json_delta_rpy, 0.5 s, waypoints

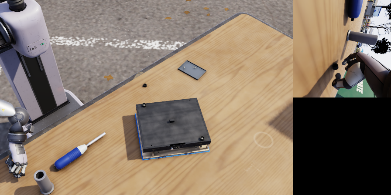R 527 -358 782, -2 -72 -69, 100 0 -3, 19, tips 14 17 90, 14 61 92, 5 36 62, -9 34 55. Base. Camera 1205 -333 1788, -48 43 -77, 66 75 1

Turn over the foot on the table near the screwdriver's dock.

{"arm": {"position": {"x": -1.3, "y": -0.7, "z": -19.6}, "rotation": {"roll": -1.5, "pitch": 0.1, "yaw": 0.1}, "grip": 0.24, "thumb": {"thumb_x": 0.0, "thumb_y": -0.1, "thumb_z": 0.0}, "index": {"index_x": 0.0, "index_y": 0.1, "index_z": 0.0}, "middle": {"middle_x": 0.0, "middle_y": 0.0, "middle_z": -0.5}, "ring": {"ring_x": 0.0, "ring_y": 0.0, "ring_z": -0.5}}, "base": {"forward": 0.1, "left": 0.1, "turn_left": 0.0}}
